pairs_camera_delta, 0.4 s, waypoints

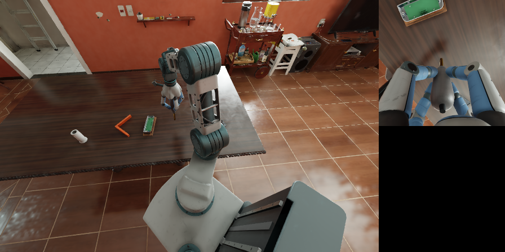R -95 -122 843, 0 60 80, 90 -35 26, 28, tips 0 -24 156, 24 0 157, 0 23 157, -23 0 157. Base. Head -48 53. Camera 796, 0 -60 -80

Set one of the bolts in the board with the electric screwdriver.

position x=-122 y=-11 z=+13 rotation rx=+2.3 ry=-5.0 rz=-8.4 grip=-14 thumb thumb_x=-1 thumb_y=+21 thumb_z=-11 index index_x=-39 index_y=+11 index_z=-27 middle middle_x=-5 middle_y=-41 middle_z=-29 ring ring_x=+42 ring_y=+10 ring_z=-31 | base forward=+0 left=+0 turn_left=+0.0 | head pan=+0.1 tilt=+0.0
